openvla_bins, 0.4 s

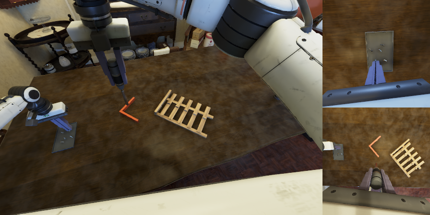R -142 -92 406, 0 61 80, 98 -15 11, 29. L -495 108 648, 0 60 80, -92 31 -23, 2. Base. Head -7 53. Camera 595, 0 -61 -80

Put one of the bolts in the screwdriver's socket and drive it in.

128 128 128 128 128 128 0 128 123 121 128 128 128 0 128 128 128 128 128
